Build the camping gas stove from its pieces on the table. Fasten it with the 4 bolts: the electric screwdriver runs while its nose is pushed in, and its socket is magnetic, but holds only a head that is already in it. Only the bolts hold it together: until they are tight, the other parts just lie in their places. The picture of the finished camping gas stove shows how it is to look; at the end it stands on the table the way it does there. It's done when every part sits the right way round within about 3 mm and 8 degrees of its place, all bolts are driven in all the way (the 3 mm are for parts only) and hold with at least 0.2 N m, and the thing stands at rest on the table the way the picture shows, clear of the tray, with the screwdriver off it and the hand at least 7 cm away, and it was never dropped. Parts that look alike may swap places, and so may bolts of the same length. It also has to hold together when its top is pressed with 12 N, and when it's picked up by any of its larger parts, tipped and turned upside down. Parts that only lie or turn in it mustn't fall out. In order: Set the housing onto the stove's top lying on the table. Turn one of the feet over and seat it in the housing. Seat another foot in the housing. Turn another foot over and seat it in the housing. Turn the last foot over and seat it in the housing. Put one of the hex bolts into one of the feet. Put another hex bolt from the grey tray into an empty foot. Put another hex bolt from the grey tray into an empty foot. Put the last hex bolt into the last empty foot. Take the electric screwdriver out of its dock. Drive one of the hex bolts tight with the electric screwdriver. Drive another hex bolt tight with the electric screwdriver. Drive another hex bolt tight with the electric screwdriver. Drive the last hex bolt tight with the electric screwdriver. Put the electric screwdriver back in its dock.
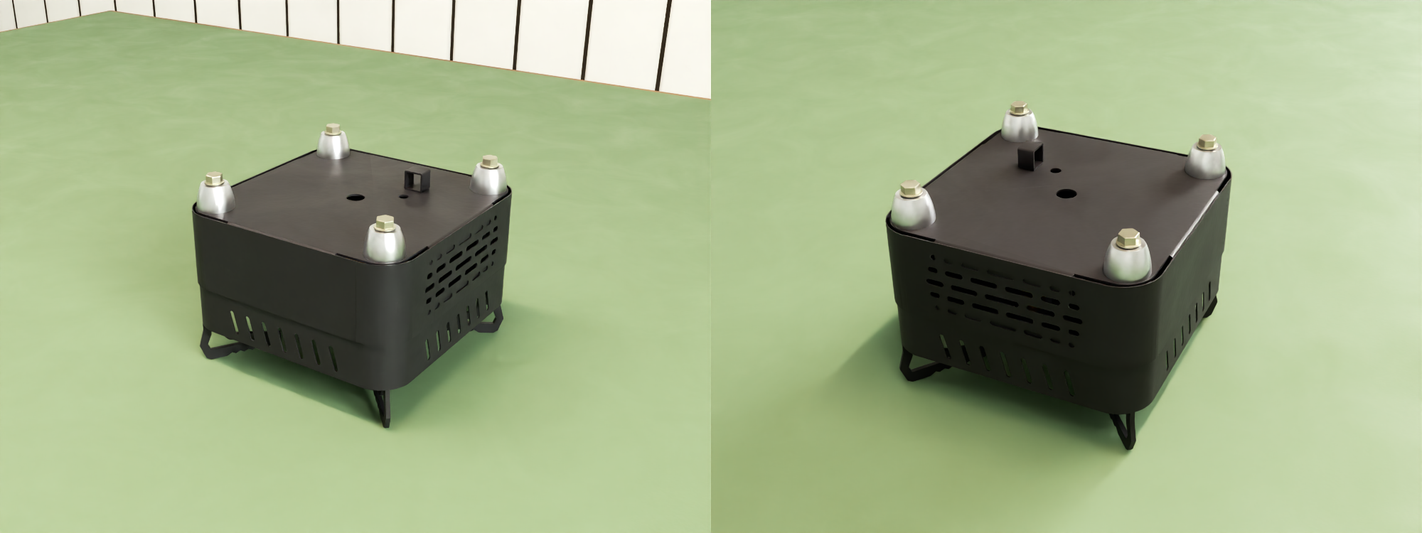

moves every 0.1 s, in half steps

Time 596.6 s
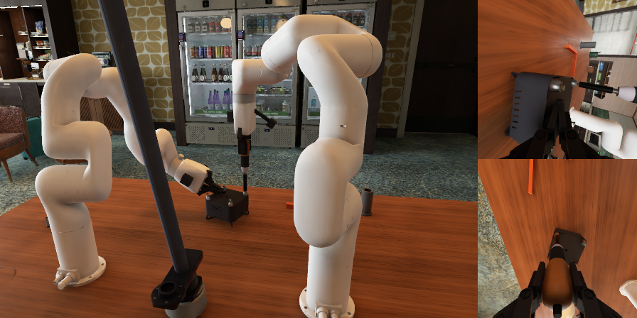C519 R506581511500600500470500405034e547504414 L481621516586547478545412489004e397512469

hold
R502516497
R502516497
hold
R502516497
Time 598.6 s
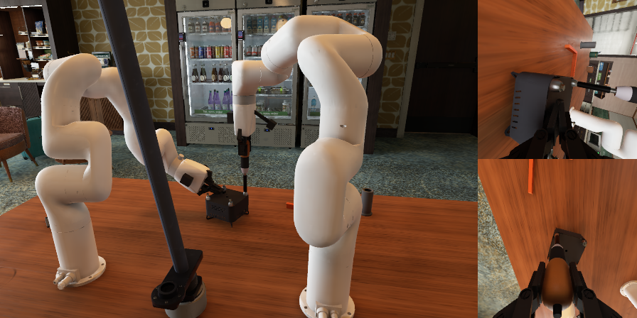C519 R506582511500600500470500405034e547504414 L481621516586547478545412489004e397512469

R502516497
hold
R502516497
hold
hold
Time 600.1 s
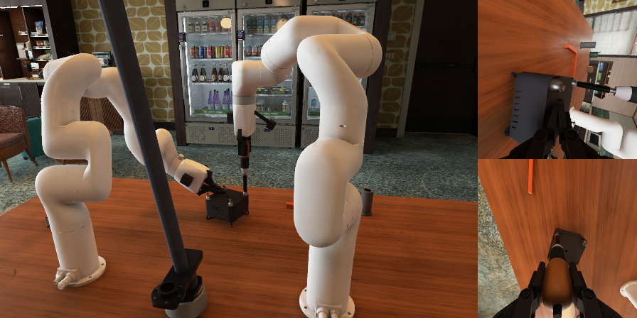C519 R506582511500600500470500405034e547504414 L481621516586547478545412489004e397512469

hold
hold
hold
hold
hold
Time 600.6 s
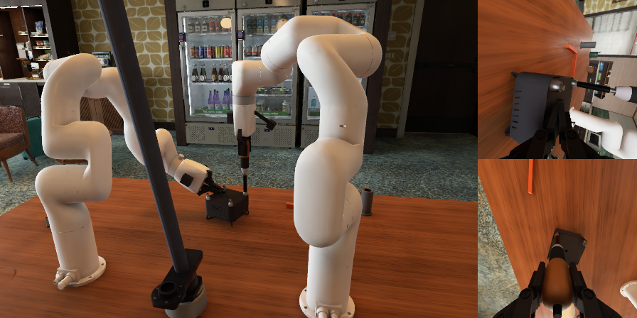C519 R506582511500600500470500405034e547504414 L481621516586547478545412489004e397512469

hold
hold
hold
hold
hold
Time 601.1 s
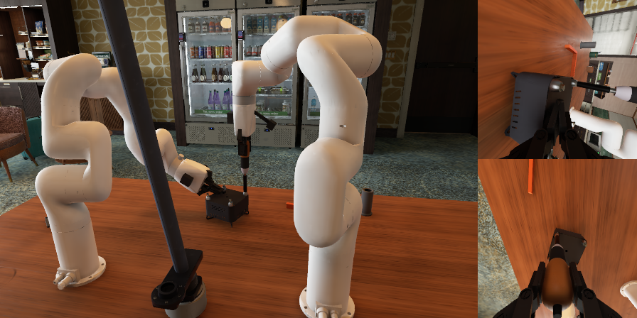C519 R506582511500600500470500405034e547504414 L481621516586547478545412489004e397512469

hold
hold
hold
hold
hold
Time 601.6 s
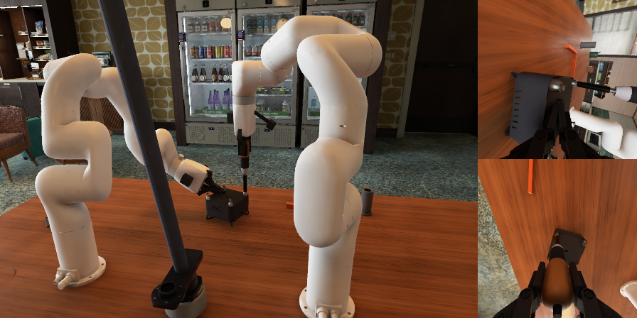C519 R506582511500600500470500405034e547504414 L481621516586547478545412489004e397512469

hold
hold
hold
hold
hold
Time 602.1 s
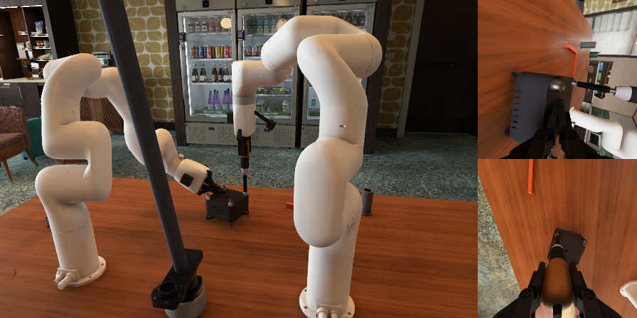C519 R506582511500600500470500405034e547504414 L481621516586547478545412489004e397512469

hold
hold
hold
hold
hold
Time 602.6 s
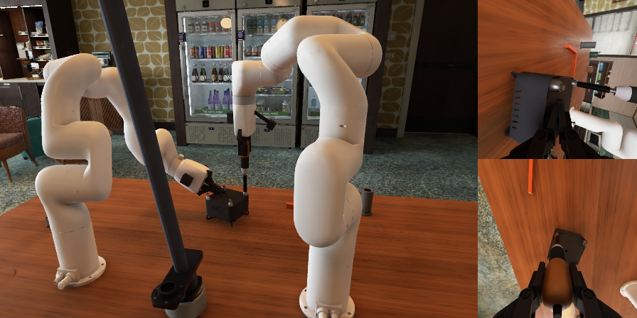C519 R506582511500600500470500405034e547504414 L481621516586547478545412489004e397512469

hold
hold
hold
hold
hold
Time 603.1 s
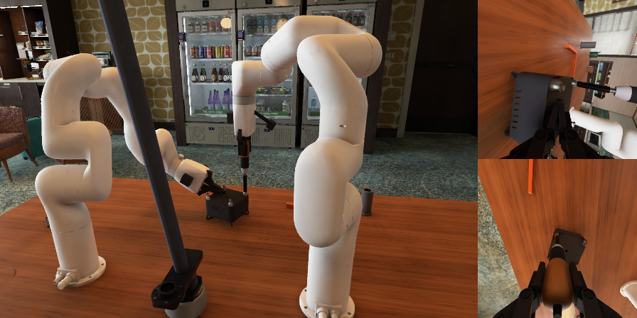C519 R506582511500600500470500405034e547504414 L481621516586547478545412489004e397512469

hold
hold
hold
hold
hold
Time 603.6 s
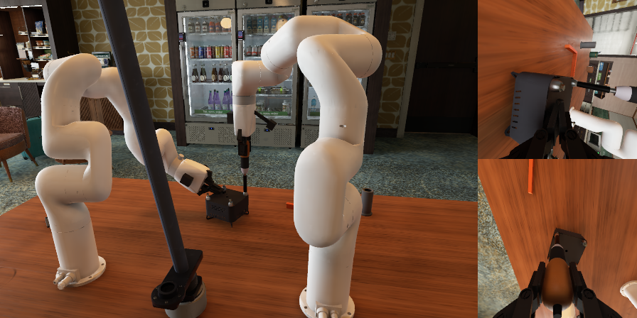C519 R506582511500600500470500405034e547504414 L481621516586547478545412489004e397512469

hold
hold
hold
R502514497
R502506497
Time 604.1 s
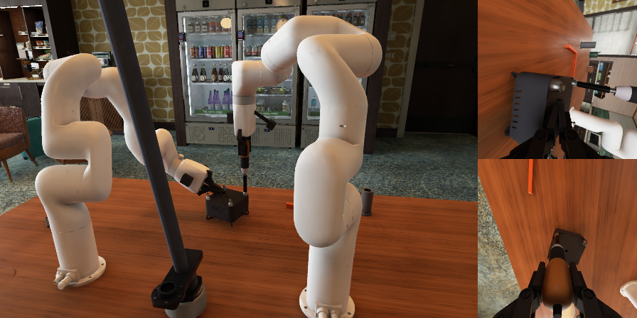C519 R506582511500600500470500405034e547504414 L481621516586547478545412489004e397512469

R502498497
R502494497
R500496496
R501490498
R501484498
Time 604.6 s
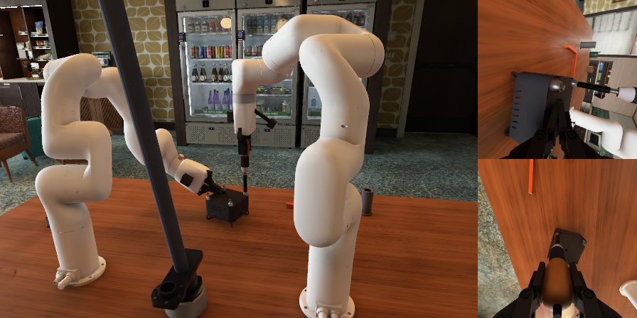C519 R506580511500600500470500405034e548504413 L481621516586547478545411489004e397512469

R499480497
R499484497500498500500
R492482491500494500500
R483476478500490500500
R473472463500484500500
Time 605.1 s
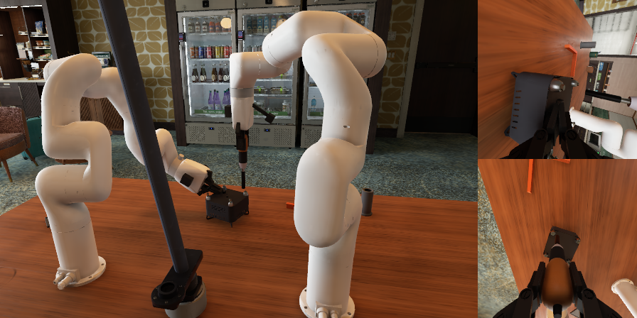C519 R504575507500600499476499403034e549504412 L481621516586547478545411489004e397512469

R465470452500478500500
R463474448498478499500
R462480446498478499500
R467482453498480499500e522500490
R477488468500484500500
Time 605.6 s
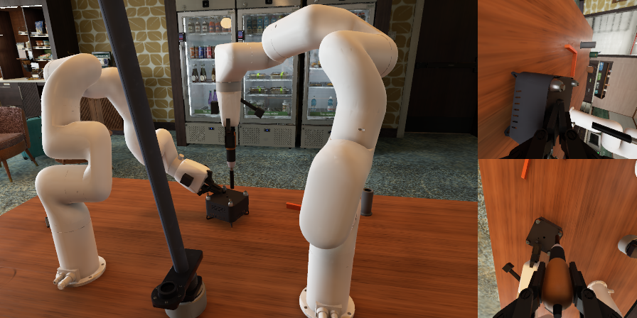C519 R494570494500600499495499400034e555503407 L481621516586547478545411489004e397512469

R488494481
R493498489500496500500
R498500496498498499500
hold
hold
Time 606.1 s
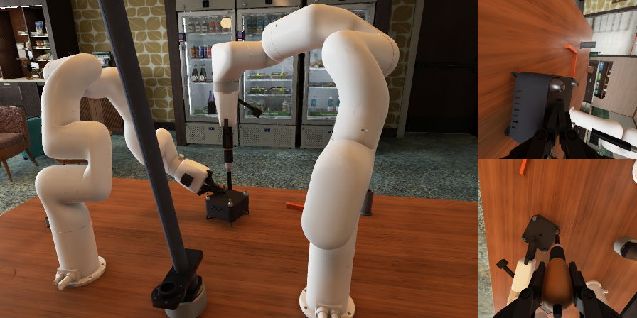C519 R493569492501600499499499400034e556503407 L481621516586547478545411489004e397512469

hold
hold
hold
hold
hold
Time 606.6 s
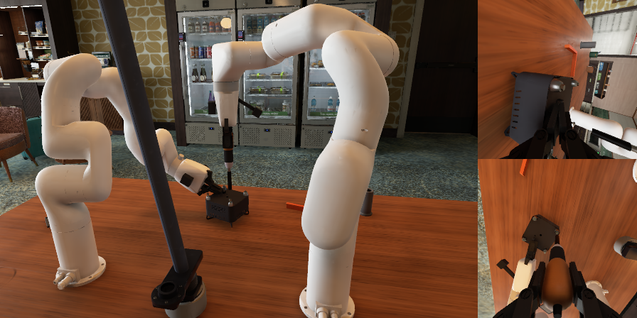C519 R493569492500600499498499400034e556503407 L481621516586547478545411489004e397512469

hold
hold
hold
hold
hold
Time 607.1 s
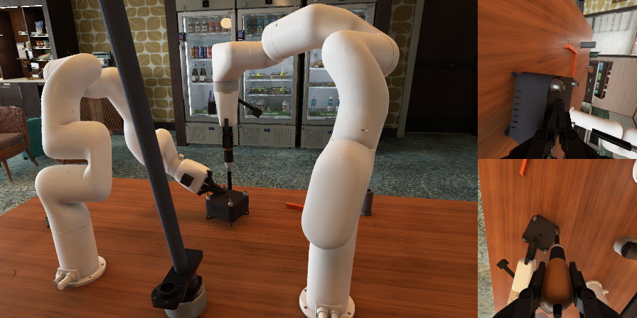C519 R493569492500600499498499400034e556503407 L481621516586547478545411489004e397512469

hold
hold
hold
hold
hold
